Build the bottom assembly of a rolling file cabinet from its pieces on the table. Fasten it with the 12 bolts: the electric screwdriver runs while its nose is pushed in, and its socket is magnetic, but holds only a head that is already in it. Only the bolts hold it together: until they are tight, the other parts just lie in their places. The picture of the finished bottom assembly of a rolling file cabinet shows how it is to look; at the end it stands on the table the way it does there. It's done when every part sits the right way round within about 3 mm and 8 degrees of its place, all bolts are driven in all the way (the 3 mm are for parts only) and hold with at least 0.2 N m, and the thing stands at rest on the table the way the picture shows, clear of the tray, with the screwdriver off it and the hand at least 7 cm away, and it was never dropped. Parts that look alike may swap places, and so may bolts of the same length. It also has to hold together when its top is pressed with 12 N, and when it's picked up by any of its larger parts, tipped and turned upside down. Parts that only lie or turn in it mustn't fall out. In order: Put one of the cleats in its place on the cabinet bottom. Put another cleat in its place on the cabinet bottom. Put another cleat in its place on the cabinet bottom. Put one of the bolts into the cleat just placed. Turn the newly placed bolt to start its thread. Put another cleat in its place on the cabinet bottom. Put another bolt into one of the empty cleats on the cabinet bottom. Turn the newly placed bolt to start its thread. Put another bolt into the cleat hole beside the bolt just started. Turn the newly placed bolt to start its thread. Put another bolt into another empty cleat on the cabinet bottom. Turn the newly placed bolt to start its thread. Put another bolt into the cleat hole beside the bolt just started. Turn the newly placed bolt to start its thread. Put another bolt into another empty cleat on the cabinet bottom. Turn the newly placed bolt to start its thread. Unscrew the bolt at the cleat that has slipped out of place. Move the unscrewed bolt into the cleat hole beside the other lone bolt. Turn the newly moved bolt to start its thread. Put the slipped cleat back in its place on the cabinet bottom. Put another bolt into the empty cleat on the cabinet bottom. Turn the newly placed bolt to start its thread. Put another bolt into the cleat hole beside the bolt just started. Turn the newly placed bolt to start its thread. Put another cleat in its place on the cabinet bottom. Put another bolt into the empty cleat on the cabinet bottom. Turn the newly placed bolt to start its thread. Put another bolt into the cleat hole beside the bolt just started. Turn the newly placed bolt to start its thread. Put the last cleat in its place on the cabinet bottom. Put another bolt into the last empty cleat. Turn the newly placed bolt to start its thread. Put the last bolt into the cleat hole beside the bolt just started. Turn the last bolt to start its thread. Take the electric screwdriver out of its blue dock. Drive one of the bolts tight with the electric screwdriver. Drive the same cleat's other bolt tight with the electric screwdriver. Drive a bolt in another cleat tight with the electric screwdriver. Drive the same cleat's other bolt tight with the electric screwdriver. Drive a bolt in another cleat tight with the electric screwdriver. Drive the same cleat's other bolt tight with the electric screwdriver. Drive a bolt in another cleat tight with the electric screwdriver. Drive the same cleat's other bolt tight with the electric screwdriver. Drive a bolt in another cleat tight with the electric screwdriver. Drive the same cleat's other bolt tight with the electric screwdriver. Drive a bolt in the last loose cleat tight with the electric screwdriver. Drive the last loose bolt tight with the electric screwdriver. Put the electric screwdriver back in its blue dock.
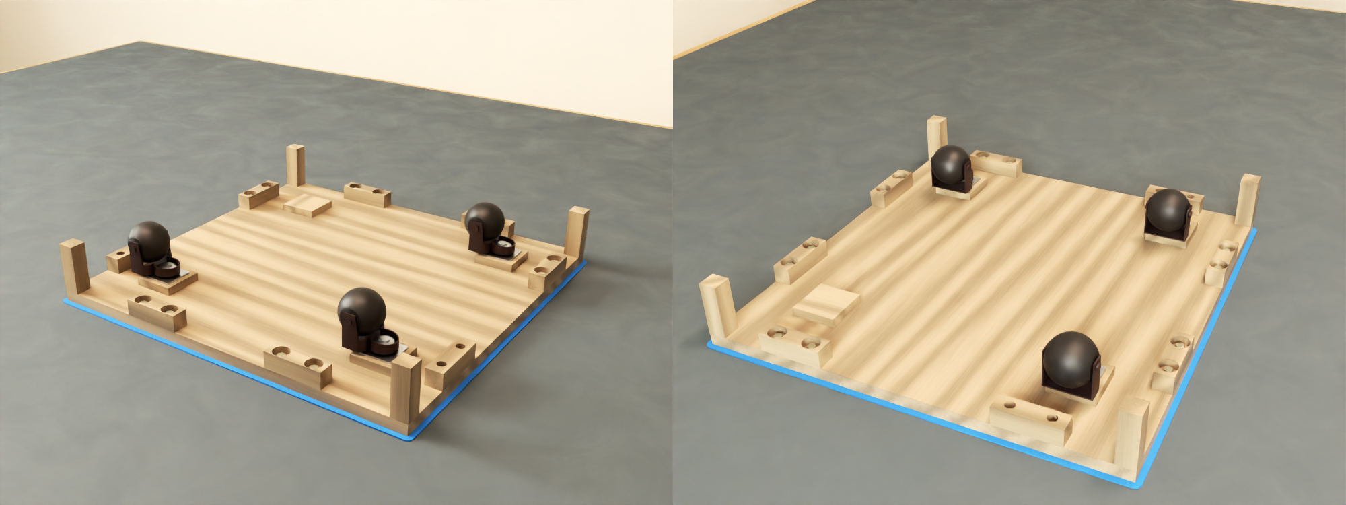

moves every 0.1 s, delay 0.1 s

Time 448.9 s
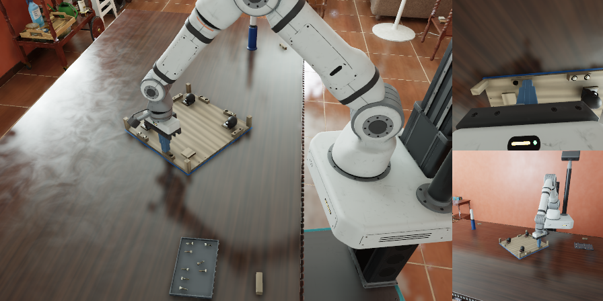C543 R456687451500600499425500567000e518560437

R501502500500473500500
R501502500500459500500
R500503500500454500500
R500503500500453499500
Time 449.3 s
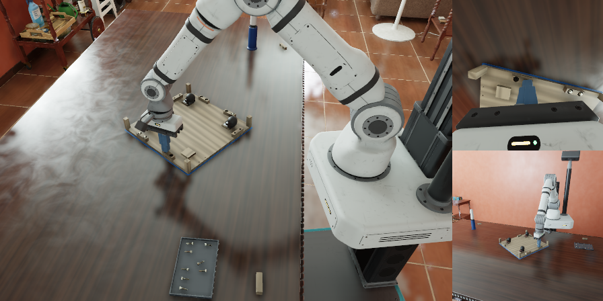C543 R455687451500600500405500530000e518560437

R501503500500453499500
R501503500500453500500
R501503500500453500500
R500502500500453500500
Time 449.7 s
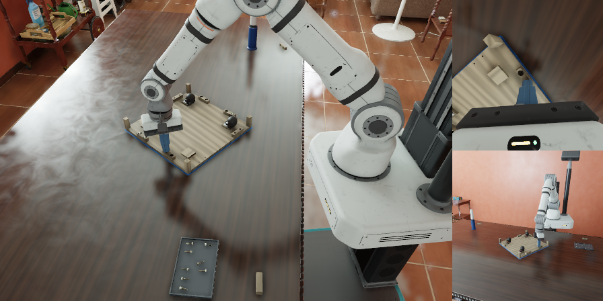C543 R455687451500600500411500455000e518560437

R500502500500453500500
R500502499500462500500
R499502498500480500500
R499502498500490500500
